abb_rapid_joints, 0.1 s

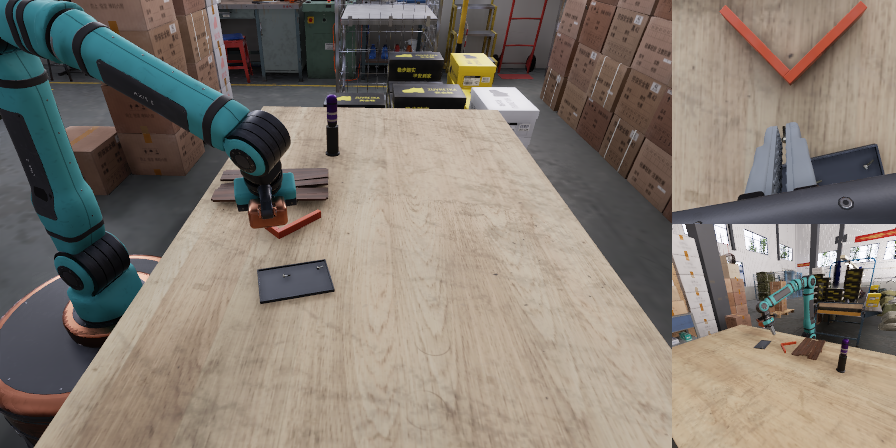R joints 29 0 113 18 80 52, 553 -198 96, -1 37 -93, 100 5 1, 6. Base. Camera 601 -898 572, 10 81 -58, 99 -14 -1
MoveAbsJ [29.4,-0.3,112.9,18.4,79.7,52.2], vmax, fine, tool0;
g_MoveTo 6.0;
Set_base [0.0,0.0,0.0];

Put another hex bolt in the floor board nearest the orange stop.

MoveAbsJ [19.9,-3.8,115.1,7.9,75.2,46.4], vmax, fine, tool0;
g_MoveTo 0.0;
Set_base [0.2,-0.1,0.0];
